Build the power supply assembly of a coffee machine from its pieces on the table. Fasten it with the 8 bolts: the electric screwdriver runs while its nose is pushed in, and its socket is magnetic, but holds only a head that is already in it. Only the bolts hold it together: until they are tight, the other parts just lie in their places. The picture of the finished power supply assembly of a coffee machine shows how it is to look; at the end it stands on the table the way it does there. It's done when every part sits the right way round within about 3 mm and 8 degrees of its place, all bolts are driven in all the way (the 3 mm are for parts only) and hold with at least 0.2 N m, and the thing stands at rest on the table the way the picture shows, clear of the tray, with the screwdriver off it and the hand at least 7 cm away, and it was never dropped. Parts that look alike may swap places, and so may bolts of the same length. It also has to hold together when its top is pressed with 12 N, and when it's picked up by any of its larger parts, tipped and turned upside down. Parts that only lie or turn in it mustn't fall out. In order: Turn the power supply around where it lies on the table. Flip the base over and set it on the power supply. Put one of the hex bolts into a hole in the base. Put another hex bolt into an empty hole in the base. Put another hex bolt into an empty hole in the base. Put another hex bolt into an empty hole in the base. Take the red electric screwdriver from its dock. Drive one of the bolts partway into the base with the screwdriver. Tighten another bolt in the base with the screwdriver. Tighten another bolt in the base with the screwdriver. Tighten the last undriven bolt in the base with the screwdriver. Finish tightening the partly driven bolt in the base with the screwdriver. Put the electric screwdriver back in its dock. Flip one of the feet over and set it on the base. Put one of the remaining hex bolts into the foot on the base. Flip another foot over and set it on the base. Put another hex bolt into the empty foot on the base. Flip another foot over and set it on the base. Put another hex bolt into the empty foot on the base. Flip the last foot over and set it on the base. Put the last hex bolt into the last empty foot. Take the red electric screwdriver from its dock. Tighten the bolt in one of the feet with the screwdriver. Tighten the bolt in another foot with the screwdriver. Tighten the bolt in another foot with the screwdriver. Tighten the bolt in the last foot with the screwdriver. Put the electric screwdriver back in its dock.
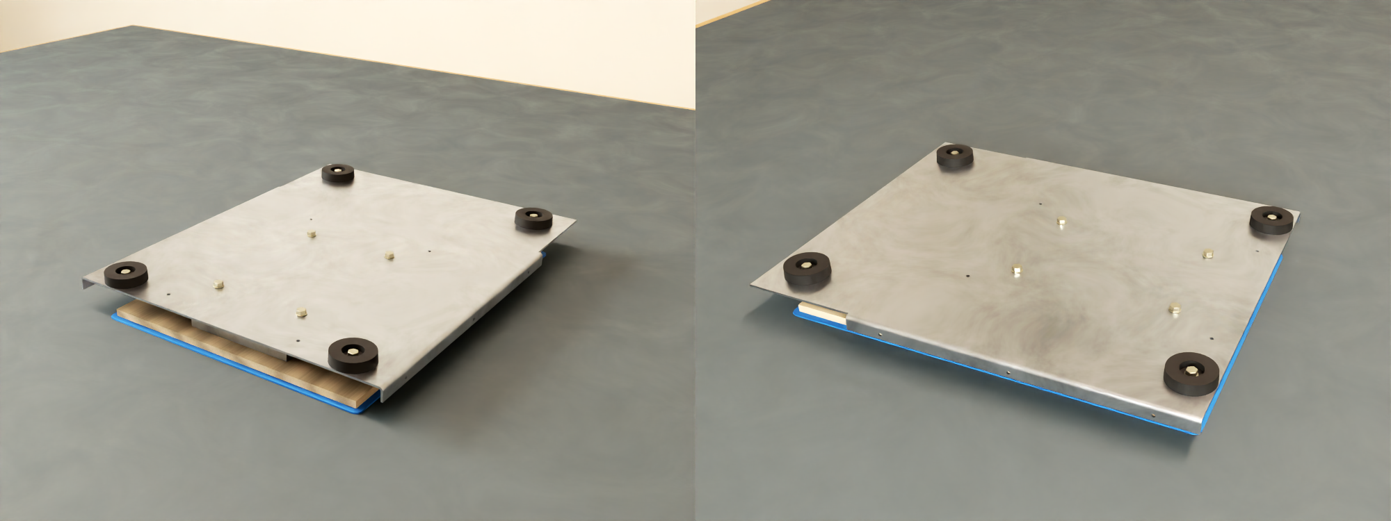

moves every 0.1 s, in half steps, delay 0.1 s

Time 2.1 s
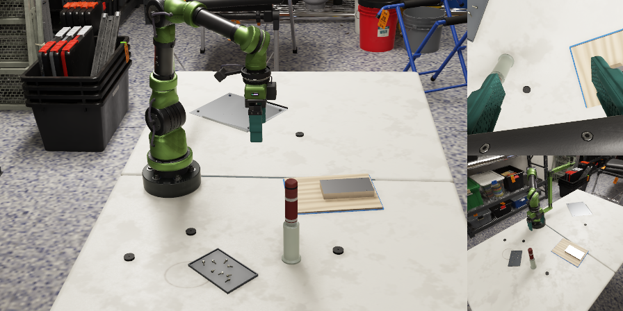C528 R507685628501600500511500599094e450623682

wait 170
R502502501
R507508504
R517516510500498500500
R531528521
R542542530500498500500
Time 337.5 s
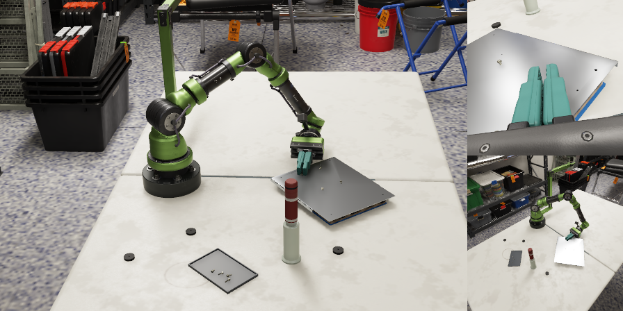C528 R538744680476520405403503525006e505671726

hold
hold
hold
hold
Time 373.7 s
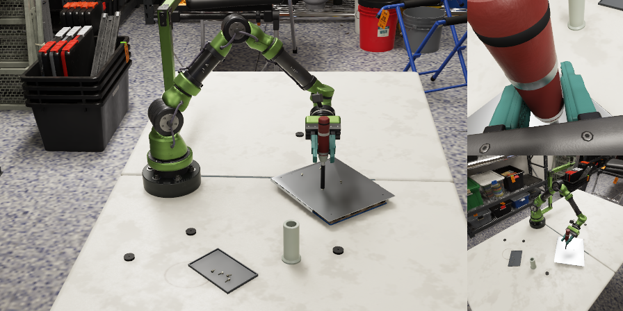C528 R550720652493544410400500508034e495644704

R499502504
R496502501
R498502499
hold
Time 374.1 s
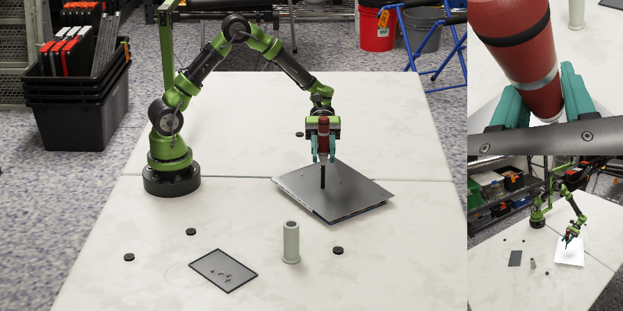C528 R550720652493543410400501508034e495644704

R501504498
R502504499
R501502502
R501502504
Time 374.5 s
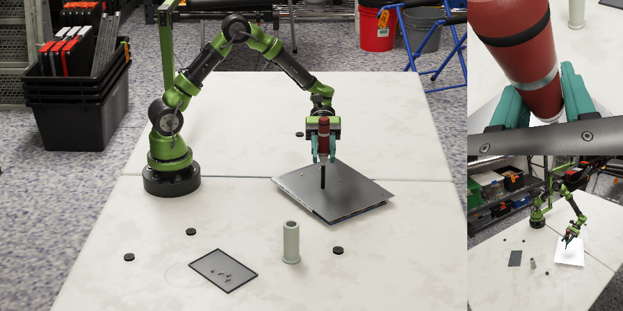C528 R550720652493544411400500508034e495644704

R499504502
R498506501
hold
R498506501
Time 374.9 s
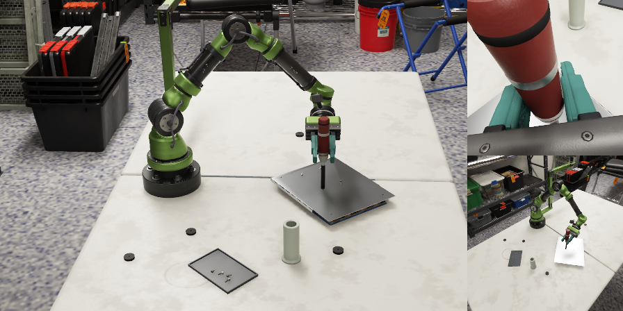C528 R550720652493543410400501508034e495644704

R498508501
hold
R500506500
hold
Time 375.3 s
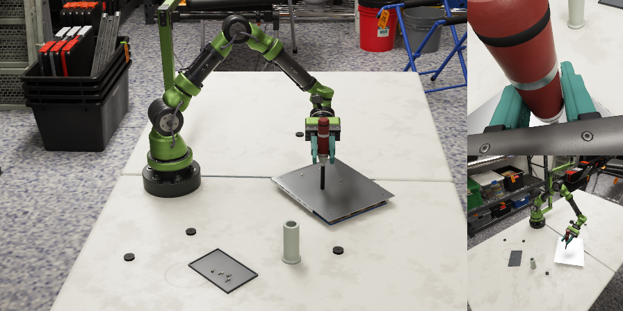C528 R550721652493544410400500508034e495645704

hold
hold
R501506502
hold
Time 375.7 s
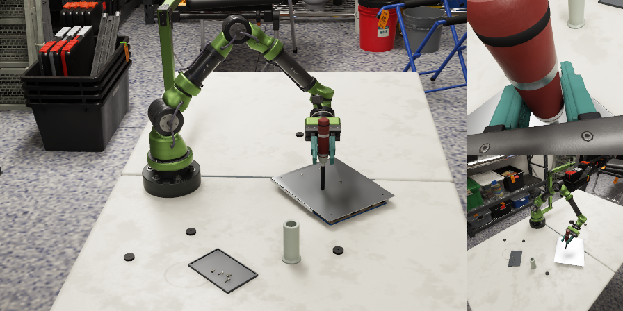C528 R550721652493544410400500508034e495645704

hold
hold
R500506500
hold
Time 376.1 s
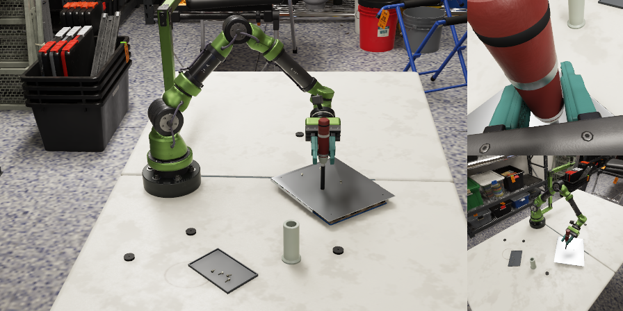C528 R550721652492544410400500508034e496645704

hold
R498506501
hold
hold
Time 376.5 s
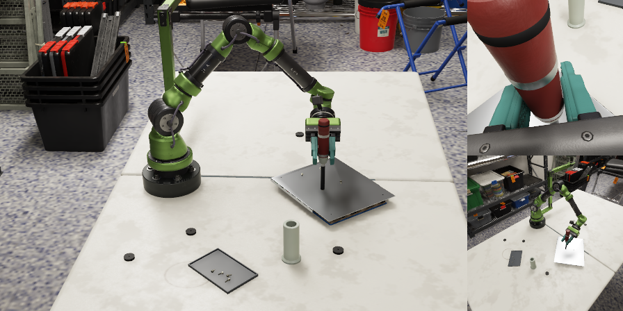C528 R550721652493544410400500508034e496645704

R500504500
hold
hold
hold
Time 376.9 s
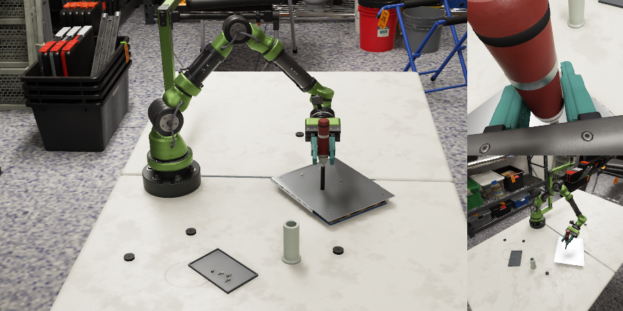C528 R550721652493544410400500508034e496645704

hold
hold
R500502500
R498500501
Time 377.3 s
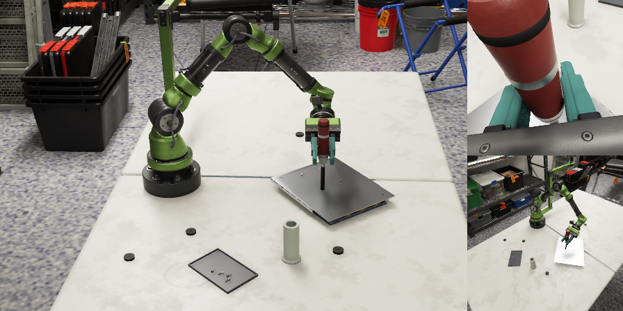C528 R550721652493544410400500508034e496645704

R500498500
R500498500
hold
hold
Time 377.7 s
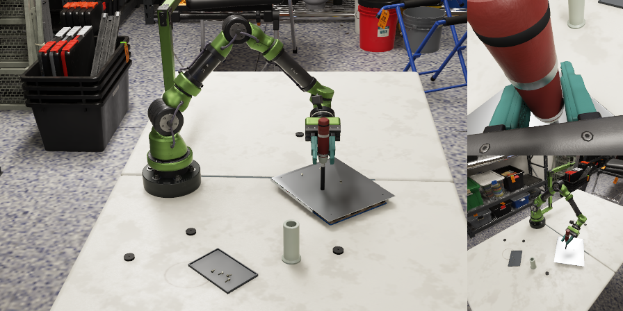C528 R550721652493544410400500508034e495645704

hold
hold
hold
hold
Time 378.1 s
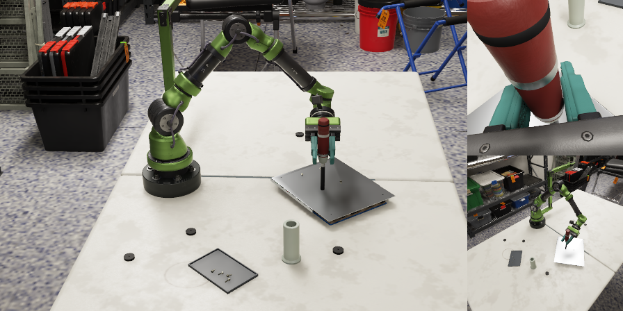C528 R550721652493544410400500508034e495645704

hold
hold
R500498500501500502500
hold
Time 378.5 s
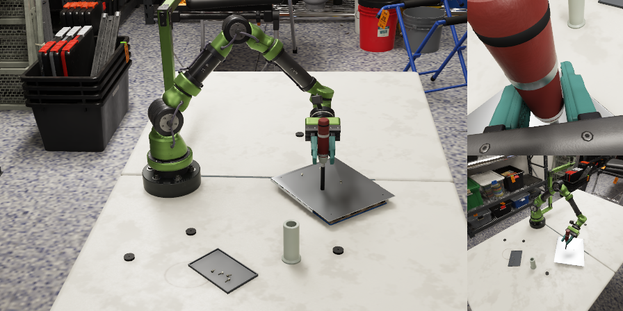C528 R550721652493544410400500508034e495645704

hold
hold
hold
hold
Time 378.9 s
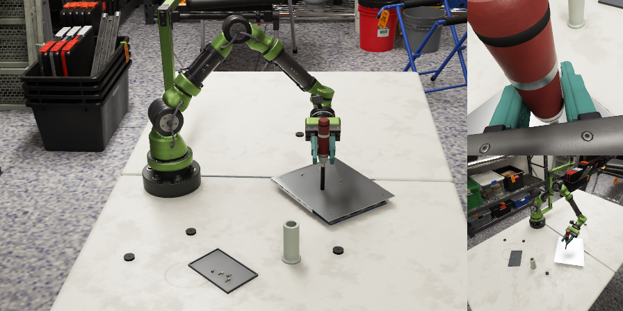C528 R550721652492544411400500508034e495645704

hold
hold
hold
hold
